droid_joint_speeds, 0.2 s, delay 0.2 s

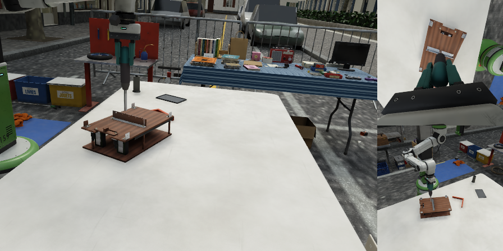R joints 86 75 -82 93 -107 98 87, 718 -306 1072, 1 -4 -100, -99 -14 0, 32. Torso joints 547. Base. Camera 1051 -1331 1266, -9 93 -36, 99 13 7

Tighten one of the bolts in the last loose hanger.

[-0.42, -0.04, -0.06, -0.18, -0.06, -0.12, -0.09, 1.00, 0.000, 0.000, 0.000, 0.00]
